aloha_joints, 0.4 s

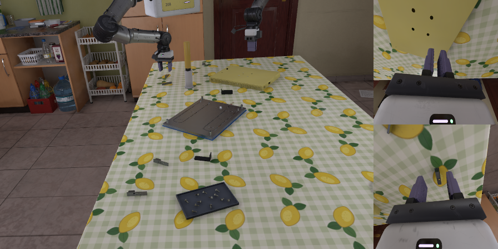R joints 62 47 -116 138 41 -77 -35, 236 -178 54, 0 0 -100, -68 -73 0, 44. L joints 96 46 -123 109 79 -55 -80, 494 230 152, 11 -7 -99, -55 83 -12, 12. Torso joints 370. Base. Camera 1793 -809 571, -80 38 -47, 46 89 -6
[1.681, 0.797, -2.151, 1.908, 1.386, -0.958, -1.394, 0.13, 1.074, 0.814, -2.017, 2.403, 0.721, -1.352, -0.617, 0.47, 0.370, 0.000, 0.000, 0.000]

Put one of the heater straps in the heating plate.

[1.717, 0.849, -2.159, 1.900, 1.502, -1.083, -1.353, 0.13, 1.057, 0.805, -2.027, 2.385, 0.703, -1.341, -0.625, 0.47, 0.370, 0.000, 0.000, 0.000]
